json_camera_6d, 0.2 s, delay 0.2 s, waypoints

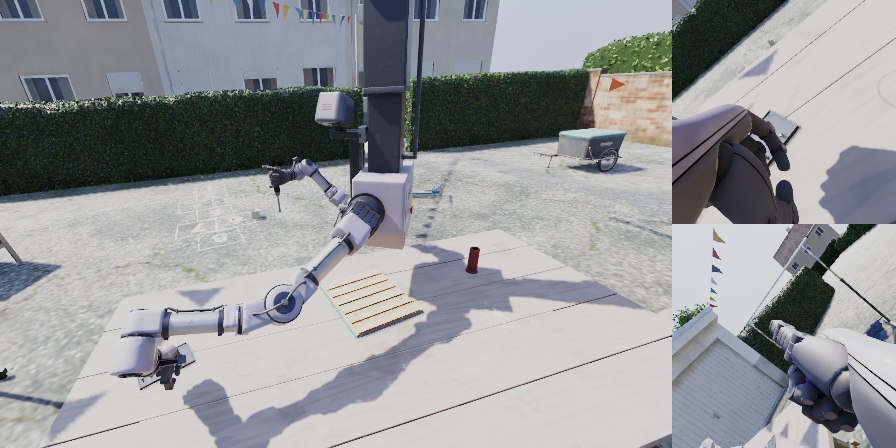R -302 -215 1463, -1 40 -92, -100 0 2, 0, tips 65 96 80, 21 35 66, 5 32 61, -11 31 60, -28 42 72. L -427 412 807, 4 91 41, 30 38 -88, 1, tips 15 -35 108, 22 -59 110, 5 -43 74, -11 -40 66, -27 -38 60. Base. Camera 734, -5 -91 -41
{"right": {"position": [-0.302, -0.215, 1.463], "rotation": [-0.010, -0.916, -0.400, -1.000, 0.005, 0.015], "gripper": 0.000, "thumb": [0.065, 0.096, 0.080], "index": [0.021, 0.035, 0.066], "middle": [0.005, 0.032, 0.061], "ring": [-0.011, 0.031, 0.060], "little": [-0.028, 0.042, 0.072]}, "left": {"position": [-0.427, 0.412, 0.807], "rotation": [0.954, -0.161, 0.253, 0.296, 0.381, -0.876], "gripper": 0.001, "thumb": [0.015, -0.035, 0.108], "index": [0.022, -0.059, 0.110], "middle": [0.005, -0.043, 0.074], "ring": [-0.011, -0.040, 0.066], "little": [-0.027, -0.038, 0.060]}, "base": [0.000, 0.000, 0.000]}

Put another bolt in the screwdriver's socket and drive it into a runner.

{"right": {"position": [-0.302, -0.216, 1.465], "rotation": [-0.008, -0.916, -0.401, -1.000, 0.008, 0.002], "gripper": 0.000, "thumb": [0.064, 0.096, 0.080], "index": [0.021, 0.038, 0.062], "middle": [0.005, 0.036, 0.056], "ring": [-0.011, 0.033, 0.057], "little": [-0.028, 0.043, 0.071]}, "left": {"position": [-0.427, 0.412, 0.811], "rotation": [0.953, -0.166, 0.252, 0.297, 0.384, -0.874], "gripper": 0.000, "thumb": [0.015, -0.034, 0.109], "index": [0.022, -0.059, 0.110], "middle": [0.005, -0.043, 0.074], "ring": [-0.011, -0.040, 0.065], "little": [-0.027, -0.038, 0.060]}, "base": [-0.031, 0.040, -0.106]}
